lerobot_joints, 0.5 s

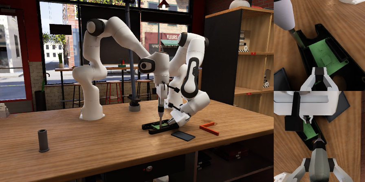R joints 19 11 20 128 -6 41 -27, 483 -18 191, 0 0 -100, 94 -34 0, 34. L joints -1 34 24 129 69 45 27, 462 62 40, -27 -77 -58, -94 34 -1, 0. Camera 1410 -541 451, -91 36 -18, 37 93 0
{"right_j1.pos": 18.6, "right_j2.pos": 11.1, "right_j3.pos": 20.3, "right_j4.pos": 127.9, "right_j5.pos": -5.7, "right_j6.pos": 41.4, "right_j7.pos": -27.3, "right_grip.pos": 42, "left_j1.pos": -1.5, "left_j2.pos": 34.5, "left_j3.pos": 24.4, "left_j4.pos": 129.4, "left_j5.pos": 69.1, "left_j6.pos": 44.6, "left_j7.pos": 26.8, "left_grip.pos": 0}

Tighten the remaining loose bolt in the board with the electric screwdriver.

{"right_j1.pos": 18.6, "right_j2.pos": 11.4, "right_j3.pos": 20.3, "right_j4.pos": 128.1, "right_j5.pos": -5.6, "right_j6.pos": 41.0, "right_j7.pos": -27.4, "right_grip.pos": 0, "left_j1.pos": -1.3, "left_j2.pos": 35.1, "left_j3.pos": 24.4, "left_j4.pos": 129.2, "left_j5.pos": 69.2, "left_j6.pos": 44.1, "left_j7.pos": 26.5, "left_grip.pos": 0}
